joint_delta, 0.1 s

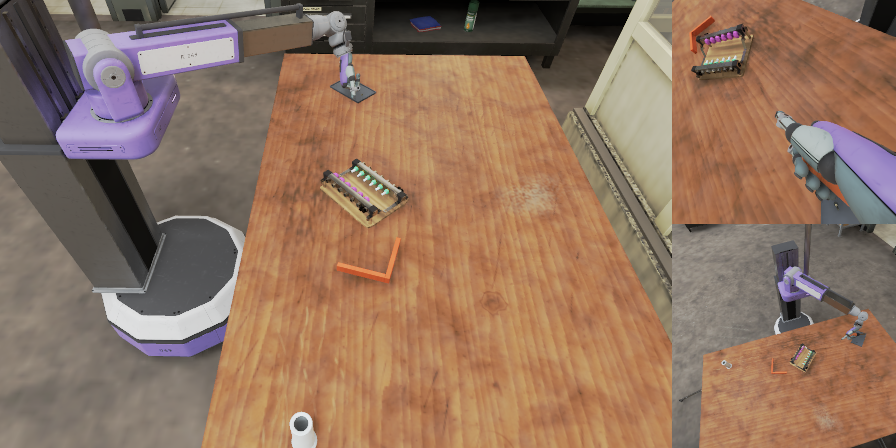R joints -35 83 217 -35 -81 -152, 736 295 844, 86 -18 -48, -50 -49 -71, 0, tips 65 95 80, 22 30 64, 5 29 65, -11 29 68, -28 37 72. Torso joints 598. Base. Camera 653 -1021 1655, -1 66 -75, 100 2 0

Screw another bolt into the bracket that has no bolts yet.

R499499502505500501500t500501500i500501496m500502493r500501494l500499497 B500500500
